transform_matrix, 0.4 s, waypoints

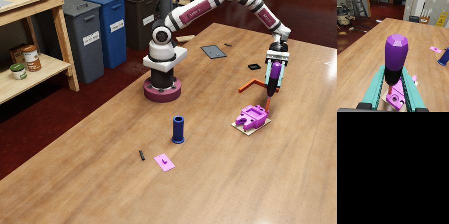R 458 44 934, 21 -87 -45, -97 -23 -1, 32. Camera 630 -968 1528, -42 68 -61, 85 53 0
matrix: 0.101 -0.972 0.211 0.458 -0.441 -0.234 -0.867 0.044 0.892 -0.006 -0.452 0.934; gripper: 0.032

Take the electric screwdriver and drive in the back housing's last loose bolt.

matrix: 0.099 -0.972 0.212 0.458 -0.437 -0.234 -0.869 0.044 0.894 -0.007 -0.448 0.934; gripper: 0.050
